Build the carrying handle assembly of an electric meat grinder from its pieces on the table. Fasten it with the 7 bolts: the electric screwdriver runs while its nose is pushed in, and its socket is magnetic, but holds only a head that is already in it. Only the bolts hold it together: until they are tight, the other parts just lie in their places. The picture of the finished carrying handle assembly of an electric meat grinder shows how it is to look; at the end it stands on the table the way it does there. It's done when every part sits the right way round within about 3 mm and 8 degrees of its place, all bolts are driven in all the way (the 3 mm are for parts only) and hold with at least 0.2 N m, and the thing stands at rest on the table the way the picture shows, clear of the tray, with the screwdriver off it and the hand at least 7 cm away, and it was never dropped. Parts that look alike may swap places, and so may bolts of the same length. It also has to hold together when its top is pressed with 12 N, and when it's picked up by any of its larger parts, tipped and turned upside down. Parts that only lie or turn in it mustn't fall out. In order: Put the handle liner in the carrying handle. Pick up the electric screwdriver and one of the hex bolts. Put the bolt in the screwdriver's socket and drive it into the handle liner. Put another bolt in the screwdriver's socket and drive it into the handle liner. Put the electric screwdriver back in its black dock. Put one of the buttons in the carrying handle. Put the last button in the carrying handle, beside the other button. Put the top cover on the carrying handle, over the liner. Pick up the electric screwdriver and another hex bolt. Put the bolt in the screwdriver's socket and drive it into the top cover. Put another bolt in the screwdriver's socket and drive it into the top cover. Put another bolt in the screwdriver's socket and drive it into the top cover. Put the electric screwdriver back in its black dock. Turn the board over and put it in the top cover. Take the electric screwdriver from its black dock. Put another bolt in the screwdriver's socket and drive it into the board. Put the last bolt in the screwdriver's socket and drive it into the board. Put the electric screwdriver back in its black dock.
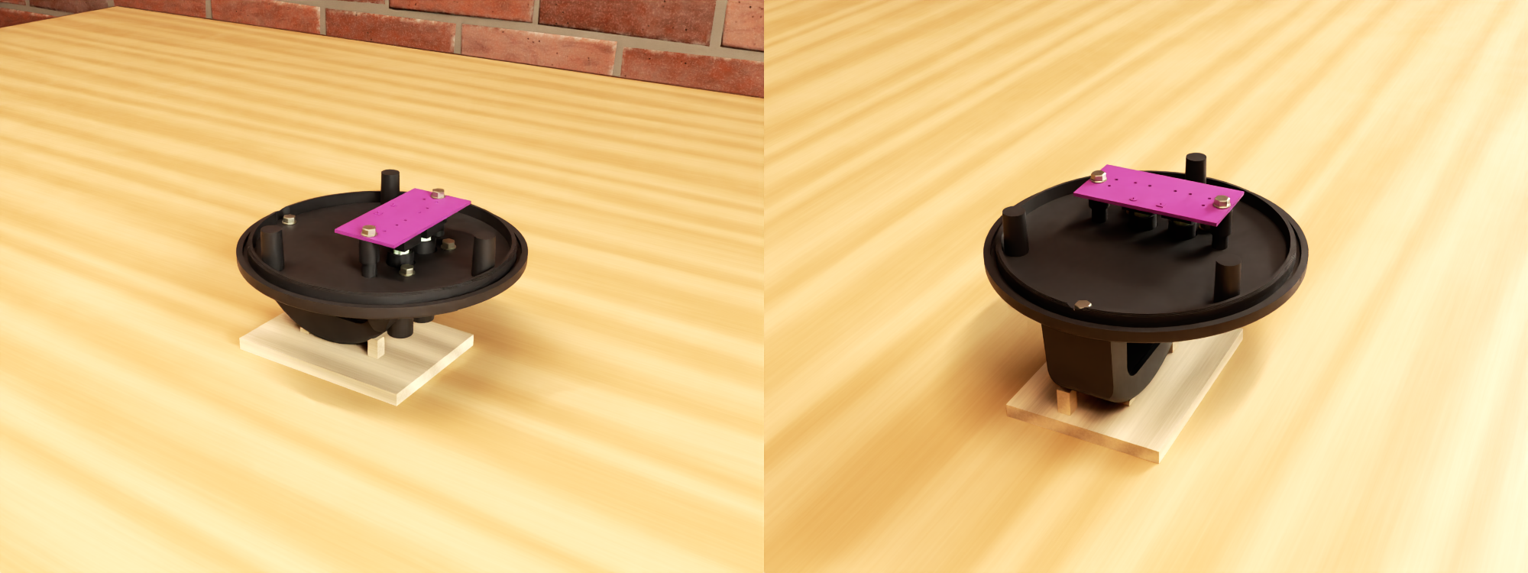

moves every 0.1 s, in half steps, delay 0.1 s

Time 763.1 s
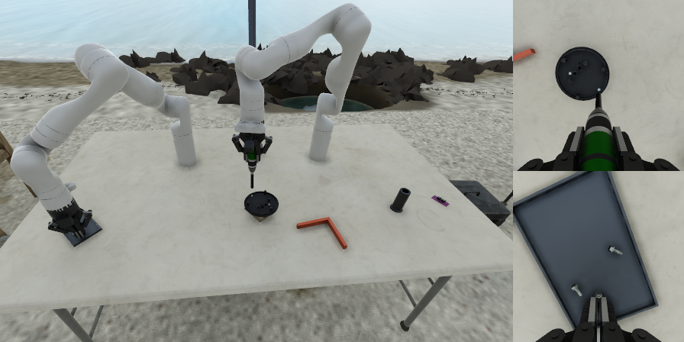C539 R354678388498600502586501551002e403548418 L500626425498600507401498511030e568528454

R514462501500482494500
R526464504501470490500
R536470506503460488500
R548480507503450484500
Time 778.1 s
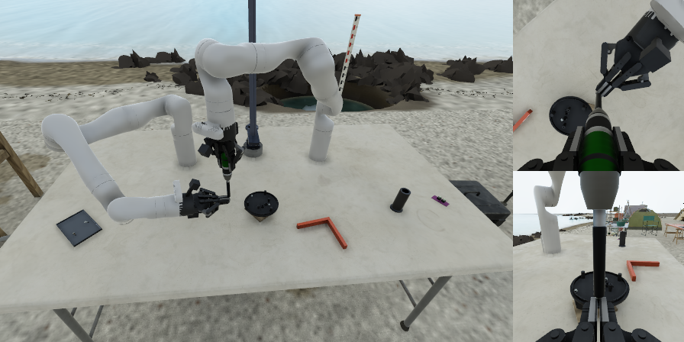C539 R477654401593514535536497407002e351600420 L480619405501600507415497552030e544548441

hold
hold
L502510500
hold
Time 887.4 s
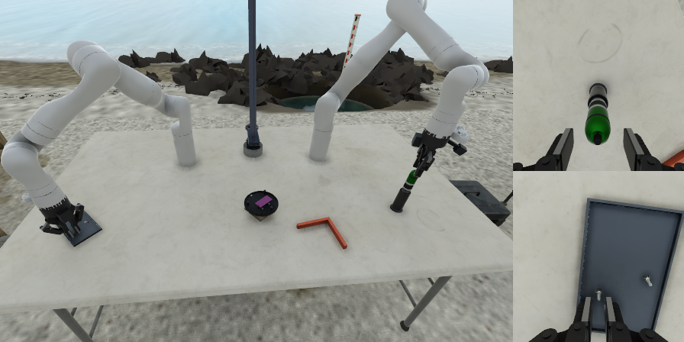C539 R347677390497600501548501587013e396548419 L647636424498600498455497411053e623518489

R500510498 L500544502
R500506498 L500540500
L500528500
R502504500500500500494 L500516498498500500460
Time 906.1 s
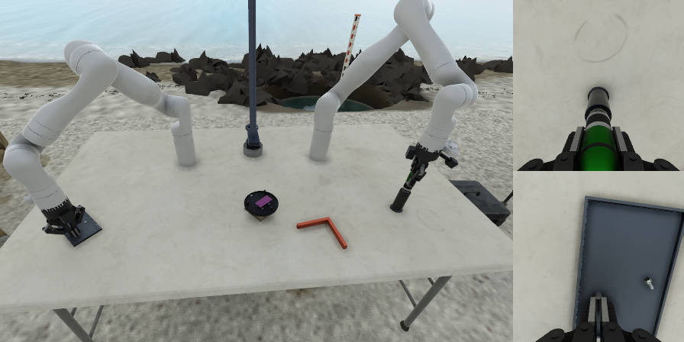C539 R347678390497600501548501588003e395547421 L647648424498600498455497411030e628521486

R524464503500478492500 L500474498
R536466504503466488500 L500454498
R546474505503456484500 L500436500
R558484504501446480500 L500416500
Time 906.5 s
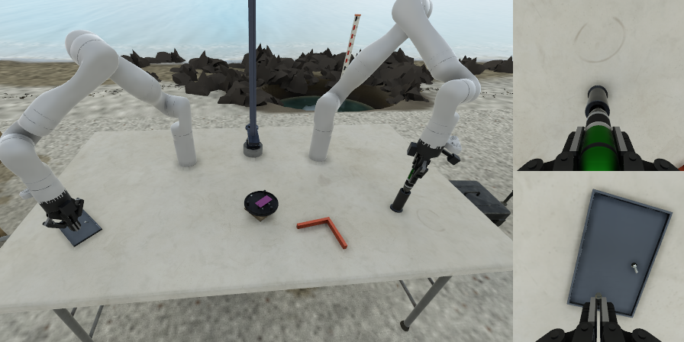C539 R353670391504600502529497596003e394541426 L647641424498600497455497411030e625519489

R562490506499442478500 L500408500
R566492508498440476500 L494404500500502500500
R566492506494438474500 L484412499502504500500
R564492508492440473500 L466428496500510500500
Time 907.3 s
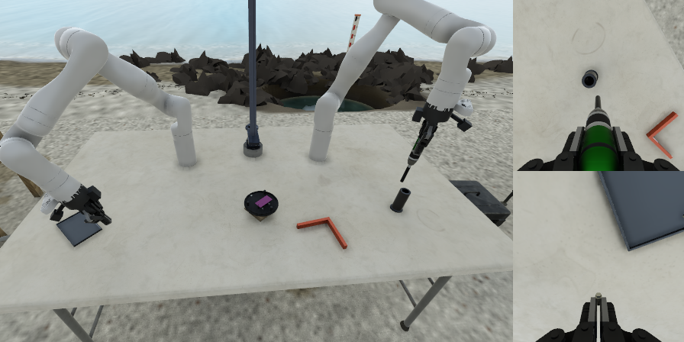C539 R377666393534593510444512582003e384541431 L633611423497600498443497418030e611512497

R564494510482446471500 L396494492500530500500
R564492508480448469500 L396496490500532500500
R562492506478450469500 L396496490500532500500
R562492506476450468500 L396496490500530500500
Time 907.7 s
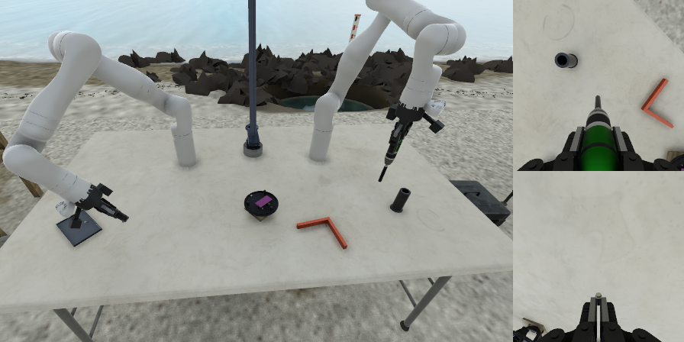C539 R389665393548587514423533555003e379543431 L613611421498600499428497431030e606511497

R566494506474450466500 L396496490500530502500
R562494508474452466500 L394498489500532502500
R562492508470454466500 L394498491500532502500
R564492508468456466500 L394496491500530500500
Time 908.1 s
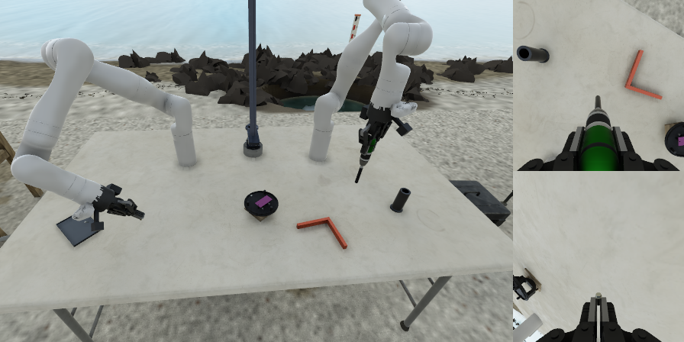C539 R402665393561577519421559516003e373547431 L591610418497600499414497450030e603511494

R564492508468458466500 L396496490500530500500
R562492508466460466500 L394496489500530500500
R562490508464462464500 L394496489500530502500
R560490508462464464500 L394496489498532502500
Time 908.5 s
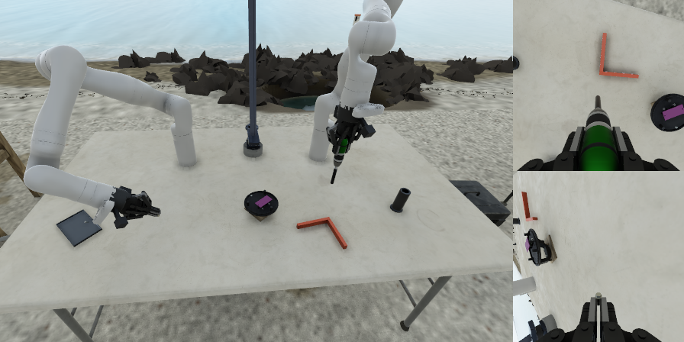C539 R417663394572565523440576475003e366553431 L568610416497600500404498471030e600513485

R562490508460466461500 L394498489498532500500
R562492508460468461500 L394498489500532500500
R564492508460468463500 L394496489500530500500
R564490508458470463500 L394498489500530502500
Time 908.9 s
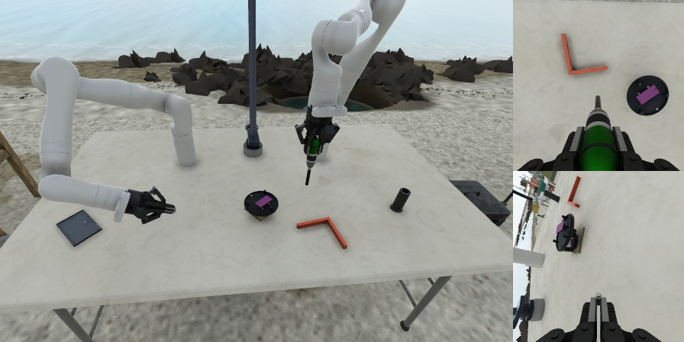C539 R433661395583549527477574437003e357564429 L542609413497600501400497497030e593518469

R562492508456474461500 L394498491500532502500
R562492508454476459500 L396498492500530500500
R564492508454478461500 L394496491498530500500
R562492506454480461500 L392498489498532500500
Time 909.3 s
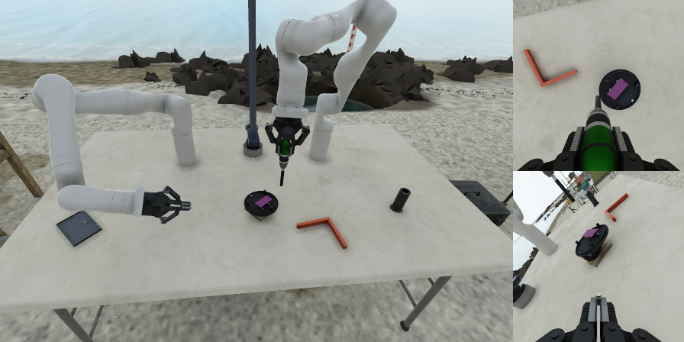C539 R446658395588536531507554416003e352574427 L522609411497600502402497517030e584523459

R564492508454482461500 L394500489500530502500
R562492508458486463500 L396500490500528502500
R564490510462488468500 L402502490498526500500
R561494512469492476500 L413506489498522500500
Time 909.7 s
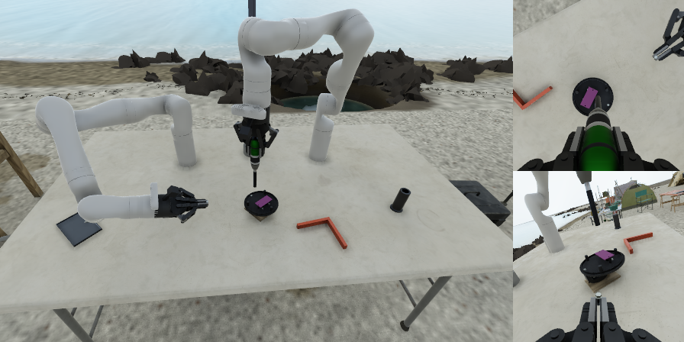C539 R462655397592519534532514406003e348594424 L496609408497600502409497541030e562535447

R559496516479496483500 L427510487498518500500
R549496515489498489500 L445510489500512502500
R539498512 L460510492
R528500508 L476508493
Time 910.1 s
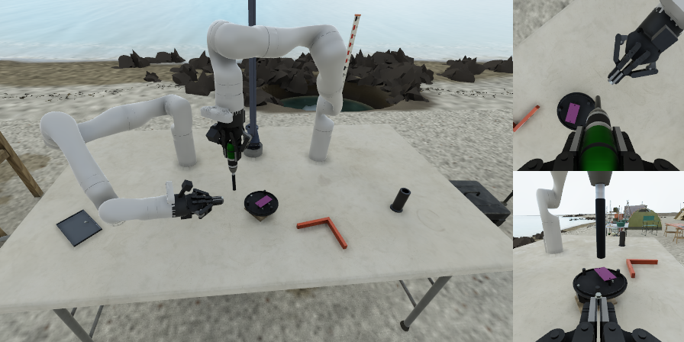C539 R474653400593513535536497407003e350600421 L482611406498600503415497552030e549543443

R516502505500500500500 L488506497498500500500
R506500502 L496500498
hold
R500500500500502500500
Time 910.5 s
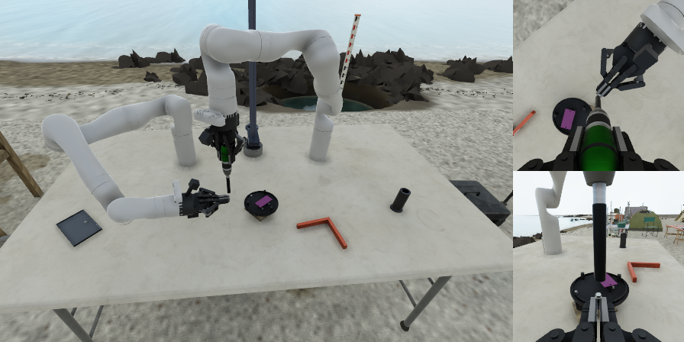C539 R477654401593513535536497407003e351601420 L480612405498600502415497552030e547543443

R498500498
hold
hold
hold
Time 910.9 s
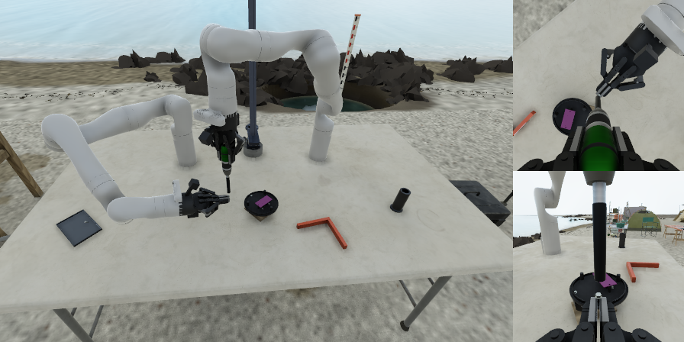C539 R477654401593513535535497407003e350601420 L480612405498600502414497552030e548543443

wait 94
L500500500
L498504500
L498510500
L498516500
L498516500
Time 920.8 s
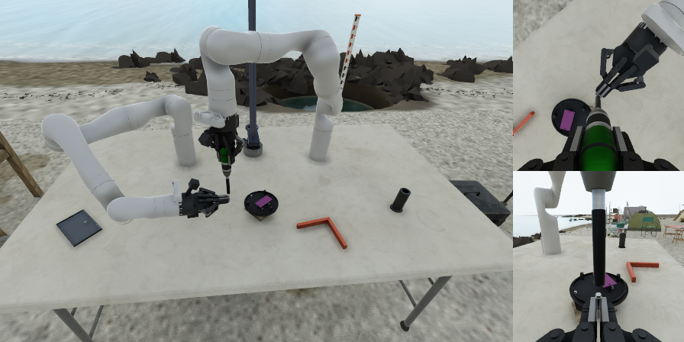C539 R477654401593513535535497407003e350601420 L479614405498600502414497552030e547544443

L498514502
L498512500
L500512500
L500512500
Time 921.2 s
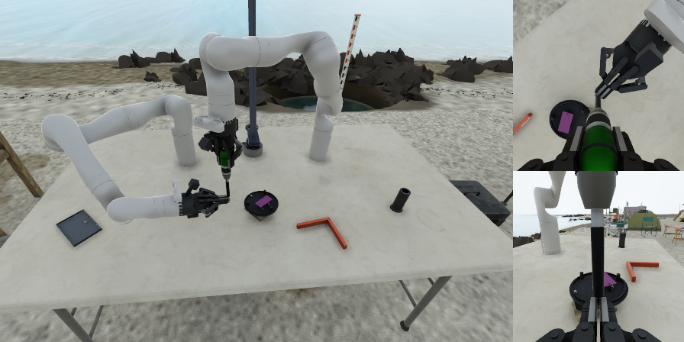C539 R477654401593513535535497406003e350601420 L479617405498600502414497552030e548544443

L500512500
L500510500
hold
hold
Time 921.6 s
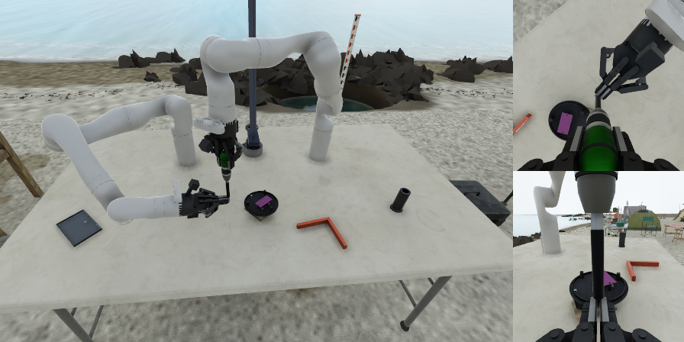C539 R477654401593514535535497406003e350601420 L479618406498600502414497552030e548544442

hold
L500506500
L498502500
L498498500
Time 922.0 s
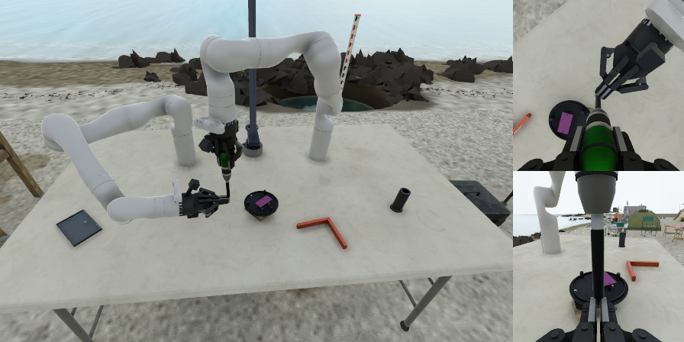C539 R477654401593514535535497406003e350600420 L479618406498600502414497552030e548544442

L498498500
L500500500
hold
hold
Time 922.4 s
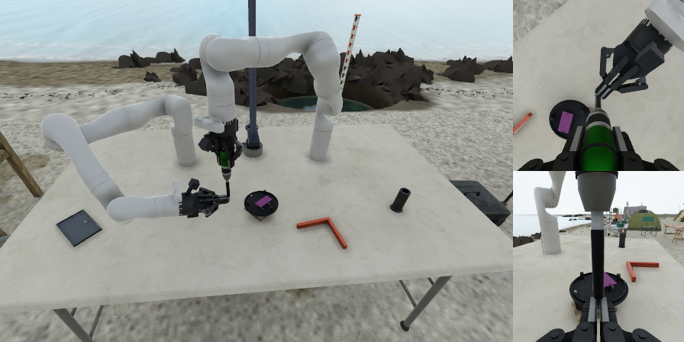C539 R477654401593513535535496407003e350600420 L479617406498600502414497552030e548544443

hold
hold
Le493490514
Le493488514
R500498500
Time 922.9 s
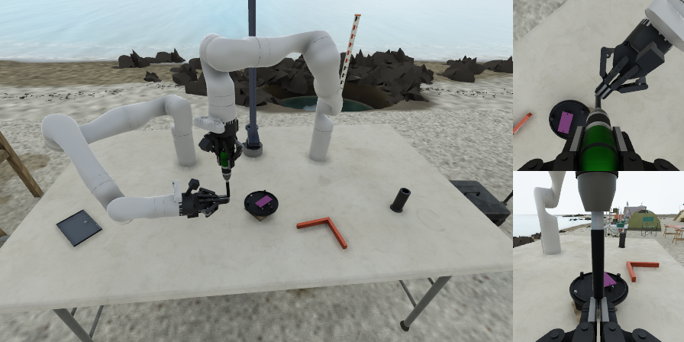C539 R477654401593513535535497407003e350600420 L479617406498600502414497552030e548544443

hold
hold
hold
hold
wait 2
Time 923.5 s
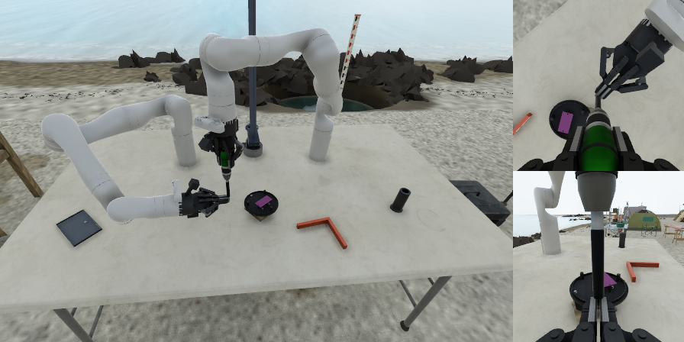C539 R477654401593513535535497407003e350600420 L479617406498600502414497552030e547543444

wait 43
R500500500500500500504
hold
hold
L500494500
R500500500500500500497 L502490500
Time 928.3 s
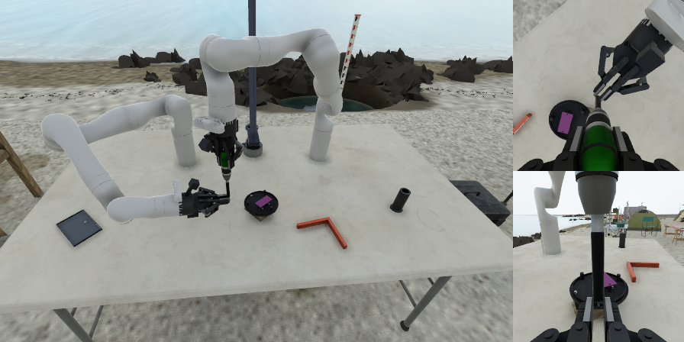C539 R477654401593513535535496407010e350600420 L479617406498600502415497552030e547543444

L512486503
L526486508
R500500500500500500503 L545490515
R502500502500500502500 L563496522
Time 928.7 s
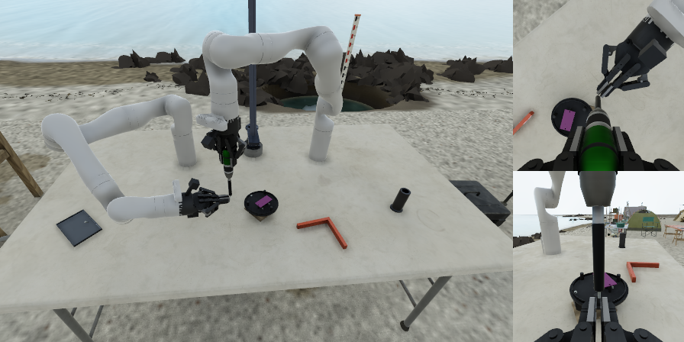C539 R477653401593513535535496407005e350600420 L483615407498600502415497552030e553538446

R511502511498500506500 L580504529
R527502522495500510493 L590508534
R548504537495500516500 L594514534502500502500
R561506546493500520500 L588516532
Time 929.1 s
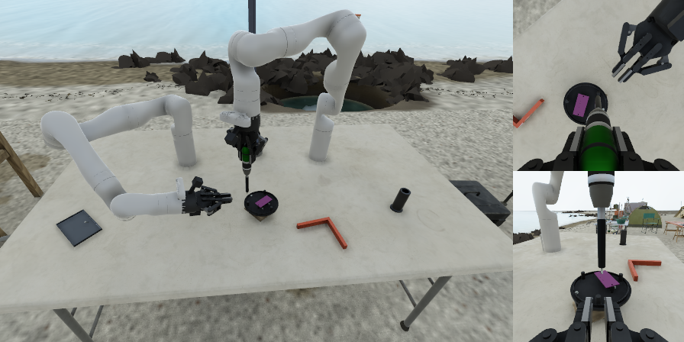C539 R481654405592519534536497407013e353595419 L500617413497600501415497552030e572528453

R567512550493498522500 L573524525
R565518546493500522500 L553528519
R556524540493500516500 L533528512
R540530531495500512500 L516524505
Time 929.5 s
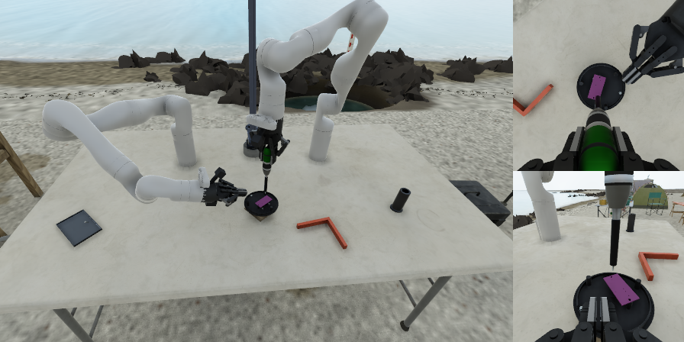C539 R496657415588534534537497407004e364585414 L514623418497600502415496552030e582523458

R523532515 L506518500
R516530507 L502512500
R508530502 L500504500
R506522502
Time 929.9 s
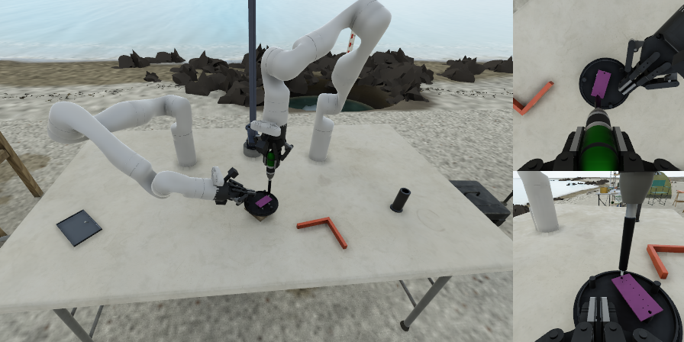C539 R501664418586537534537497407004e368589410 L516626419497600502415496552030e582524458

R502516498e506504496
R502510500
R500510502
hold
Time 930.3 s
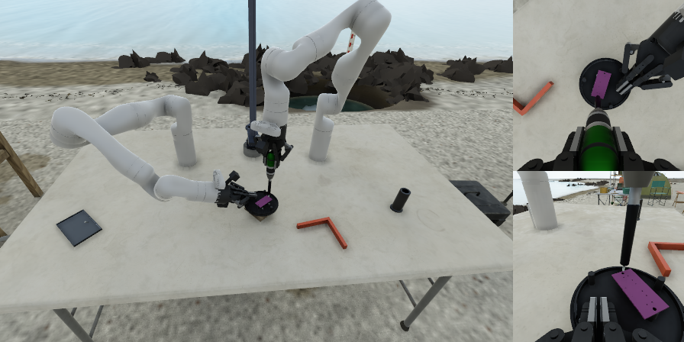C539 R501666418587537533537497407003e369590410 L516626419497600502415496552030e582524457

hold
hold
hold
hold
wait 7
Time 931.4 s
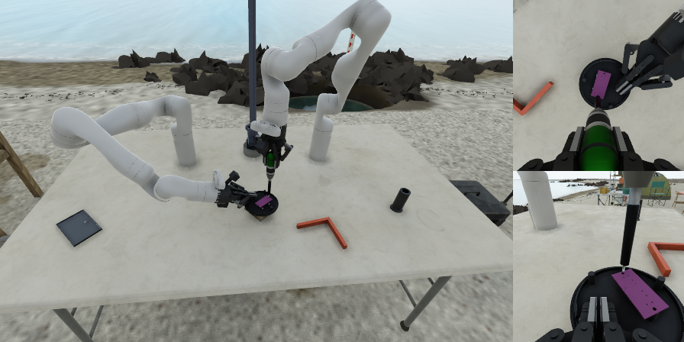C539 R501666418587537533537497407003e368590410 L516626419497600502415496552030e582524457

hold
hold
hold
hold
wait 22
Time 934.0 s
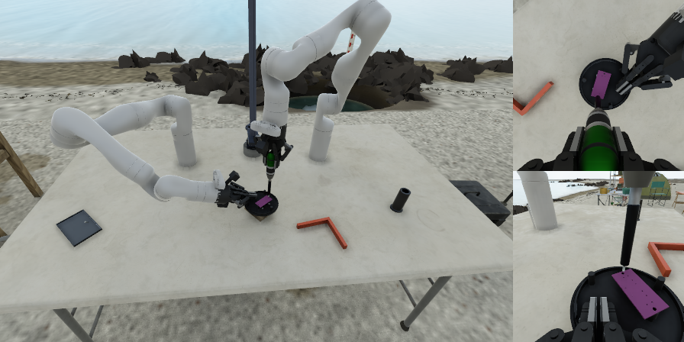C539 R501666418587537533537497407003e368590410 L516626419497600502415496552030e582524457

hold
hold
hold
hold
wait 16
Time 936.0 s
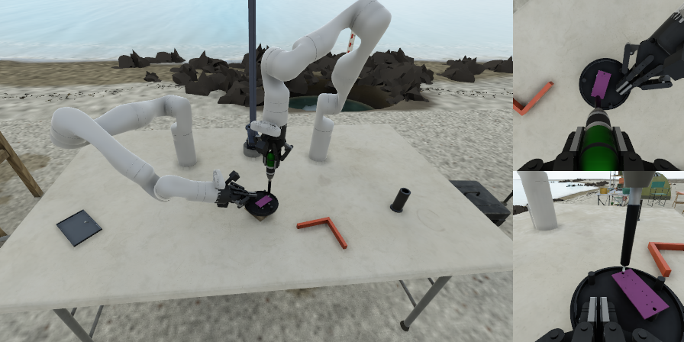C539 R501666418587537533537497407003e368590410 L516626419497600502415496552030e582524457

hold
hold
hold
hold
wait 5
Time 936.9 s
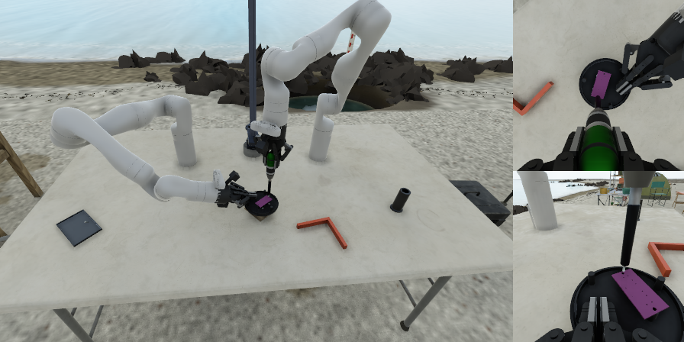C539 R501666418587537533537497407003e368590410 L516626419497600502415496552030e582524457

hold
hold
hold
hold
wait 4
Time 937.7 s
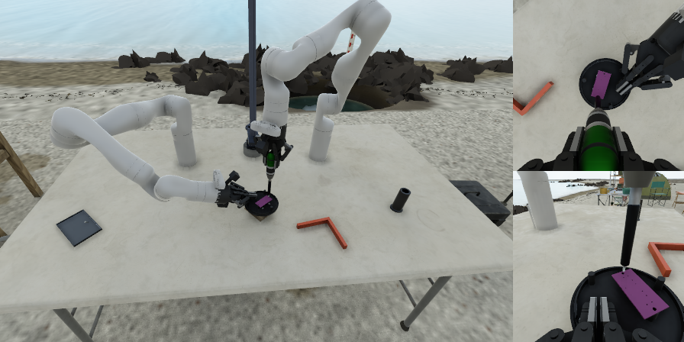C539 R501666418587537533537497407003e368590410 L516626419497600502415496552030e582524457

hold
hold
hold
hold
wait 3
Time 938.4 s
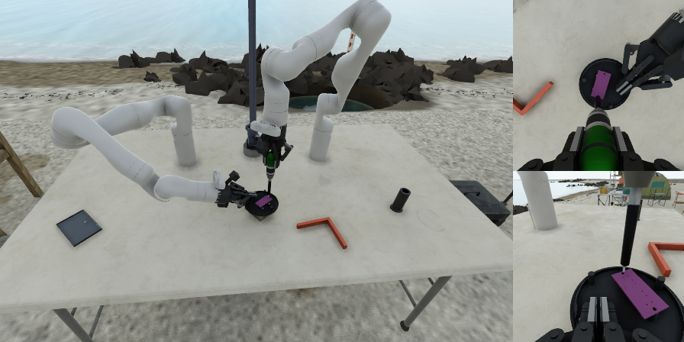C539 R501666418587537533537497407003e368590410 L516626419497600502415496552030e582524457

hold
hold
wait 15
R500512500
hold
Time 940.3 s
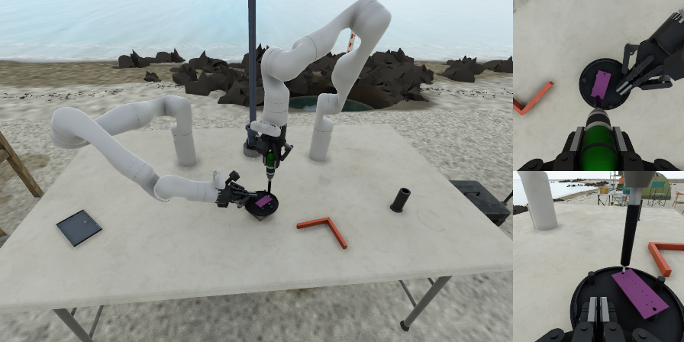C539 R501666418587537534537497407003e368590410 L516626419497600502415496552030e582524457

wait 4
L500500500
L500502500
L502504500
L502504500
L502504500
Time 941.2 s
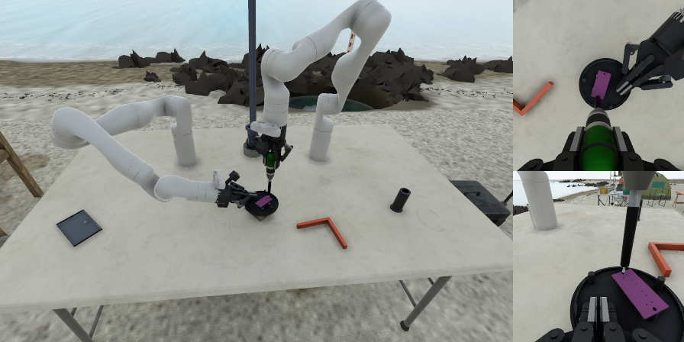C539 R501666418587537534537497407003e368590410 L516627419497600502415496552030e582524457

L500504500
L500504500
L500504500
hold
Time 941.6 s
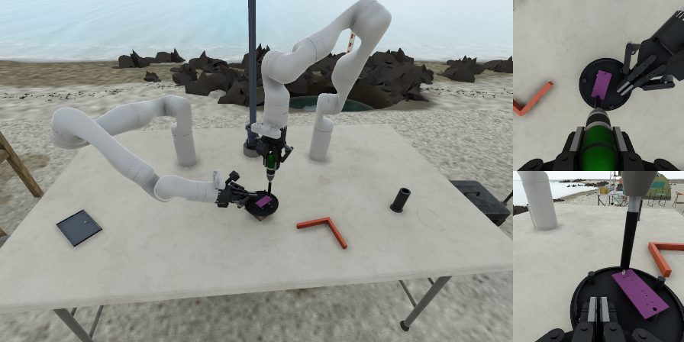C539 R501666418587537534537497407003e368590410 L516628419497600502415496552030e582524457

L500502500
L500500500
hold
hold
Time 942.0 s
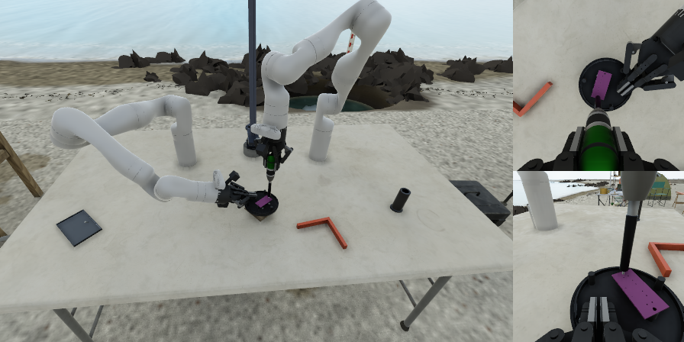C539 R501666418587537534537497407003e368590410 L516629419497600502415496552030e582524457

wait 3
L500502500
L500506500
L500510500
L500510500
L500512500
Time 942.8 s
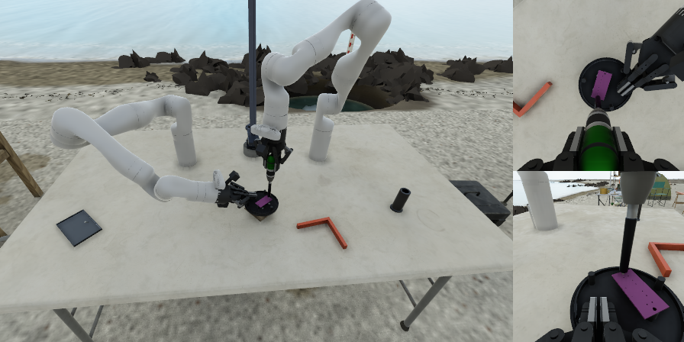C539 R501666418587537534537497407003e368590410 L516630419497600502415496552030e581525456

hold
hold
hold
hold
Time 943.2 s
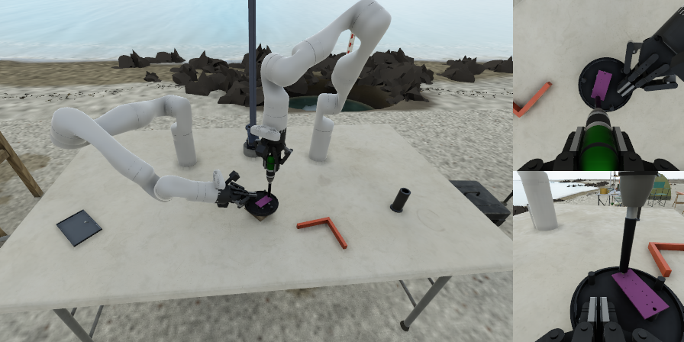C539 R501666418587537534537497407003e368590410 L516630419497600502415496552030e581525456

L500510500
hold
hold
hold
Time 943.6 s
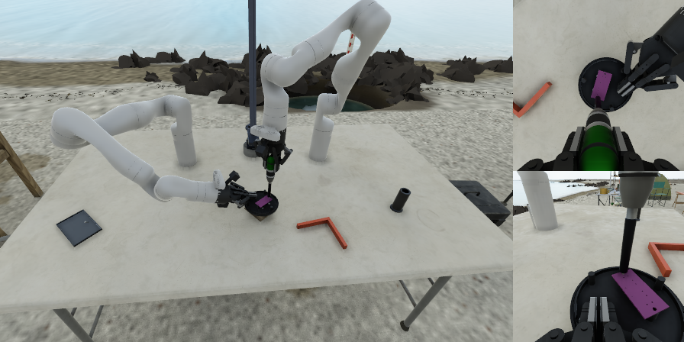C539 R501666418587537534537497407003e368590410 L516630419497600502415497552030e581525456

hold
hold
hold
L502510500
